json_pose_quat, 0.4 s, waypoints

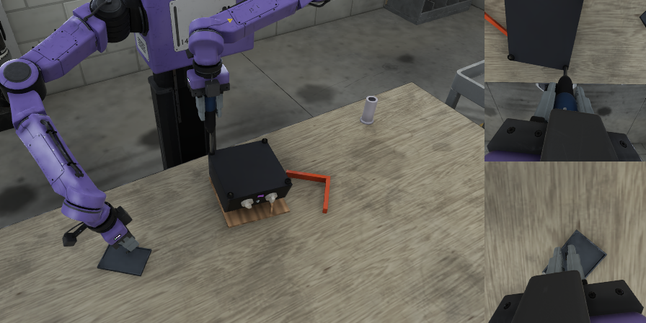R 494 -393 40, -5 34 -94, 99 16 0, 12. L 364 -101 256, -1 0 -100, -15 -99 0, 34. Base. Camera 1193 -460 919, -64 35 -68, 48 88 1
{"right": {"position": [0.494, -0.393, 0.040], "rotation": [0.132, -0.639, -0.750, -0.112], "gripper": 0.012}, "left": {"position": [0.364, -0.101, 0.256], "rotation": [0.001, 0.997, -0.077, -0.003], "gripper": 0.034}, "base": [0.000, 0.000, 0.000]}

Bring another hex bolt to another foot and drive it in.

{"right": {"position": [0.495, -0.393, 0.040]}, "left": {"position": [0.364, -0.103, 0.253], "rotation": [0.000, 0.997, -0.078, -0.002], "gripper": 0.000}}
